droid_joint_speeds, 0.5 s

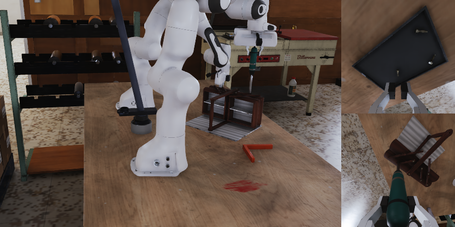R joints 18 10 20 101 -4 70 -36, 546 4 369, 0 0 -100, -97 26 -1, 30. L joints -28 35 7 116 -8 29 -52, 614 569 39, 0 0 -100, 60 80 0, 9. Camera -231 -1581 674, 22 91 -34, 98 -22 3

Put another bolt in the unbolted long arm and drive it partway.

[0.00, 0.00, 0.00, 0.00, 0.00, 0.00, 0.00, 1.00, 0.02, 0.06, -0.02, -0.02, 0.00, -0.04, 0.06, 0.76]
